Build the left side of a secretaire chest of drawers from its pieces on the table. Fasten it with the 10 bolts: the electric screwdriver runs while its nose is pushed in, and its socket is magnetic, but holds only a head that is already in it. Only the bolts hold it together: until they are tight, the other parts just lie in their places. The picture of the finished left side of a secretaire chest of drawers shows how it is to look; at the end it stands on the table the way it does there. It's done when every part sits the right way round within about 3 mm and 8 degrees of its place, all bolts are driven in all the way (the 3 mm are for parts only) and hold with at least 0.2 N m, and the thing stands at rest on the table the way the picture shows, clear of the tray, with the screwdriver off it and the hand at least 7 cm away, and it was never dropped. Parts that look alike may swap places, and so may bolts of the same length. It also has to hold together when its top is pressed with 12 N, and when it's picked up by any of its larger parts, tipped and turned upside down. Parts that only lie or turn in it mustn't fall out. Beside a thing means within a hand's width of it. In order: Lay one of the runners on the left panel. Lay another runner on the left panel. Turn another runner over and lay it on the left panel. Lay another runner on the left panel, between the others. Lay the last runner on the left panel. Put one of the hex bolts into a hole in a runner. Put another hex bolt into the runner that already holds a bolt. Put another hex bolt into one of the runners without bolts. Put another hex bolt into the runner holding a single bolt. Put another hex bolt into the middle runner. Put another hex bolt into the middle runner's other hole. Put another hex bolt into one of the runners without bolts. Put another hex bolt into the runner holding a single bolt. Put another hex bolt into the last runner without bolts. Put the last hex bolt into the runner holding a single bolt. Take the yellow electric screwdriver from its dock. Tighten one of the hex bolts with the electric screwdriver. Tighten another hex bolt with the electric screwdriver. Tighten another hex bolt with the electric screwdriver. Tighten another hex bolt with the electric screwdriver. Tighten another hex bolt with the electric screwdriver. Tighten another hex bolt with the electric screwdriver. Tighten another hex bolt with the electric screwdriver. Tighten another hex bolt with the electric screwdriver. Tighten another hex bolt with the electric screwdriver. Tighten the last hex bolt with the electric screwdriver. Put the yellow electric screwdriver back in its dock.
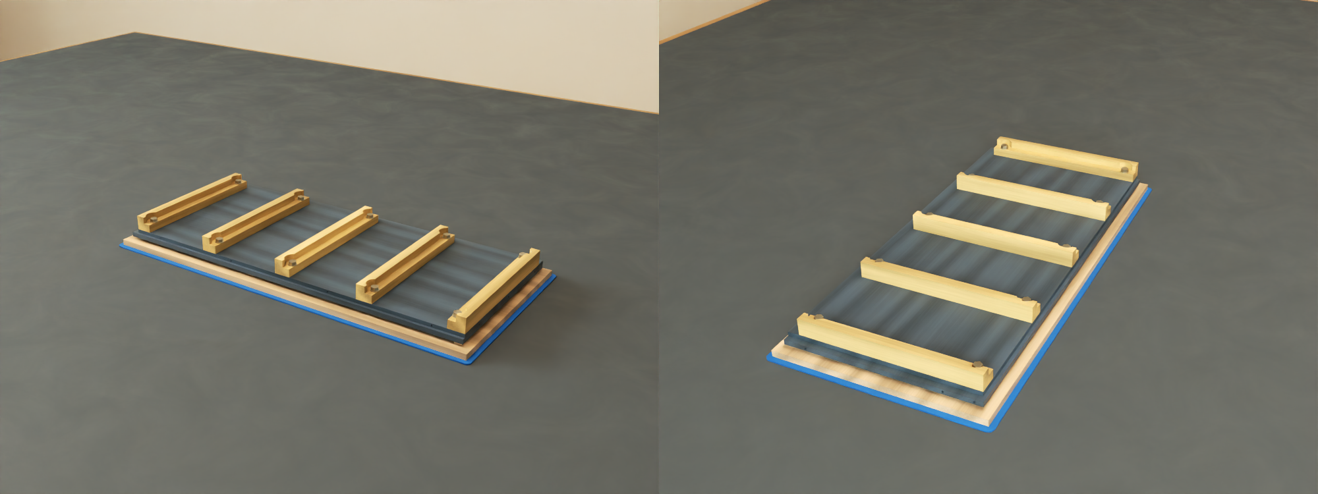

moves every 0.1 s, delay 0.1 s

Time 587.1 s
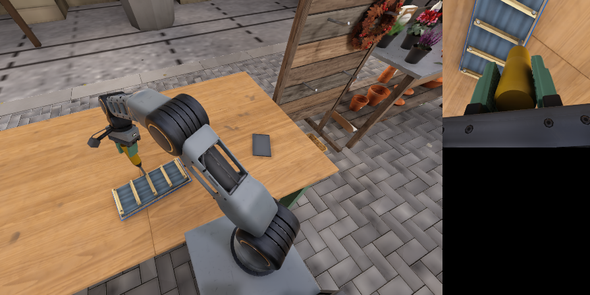C553 R411642351490596475407500536036e478566314

R500504500
hold
hold
hold
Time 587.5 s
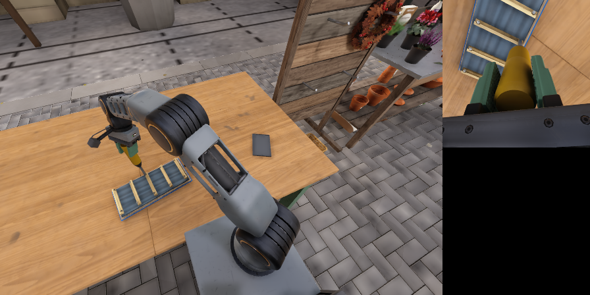C553 R411642351490596475407500536036e478566314

hold
hold
R500504500
hold
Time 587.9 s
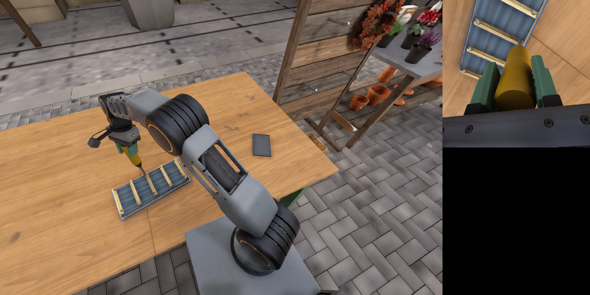C553 R411642351490596475407500536036e478566314

hold
hold
hold
hold
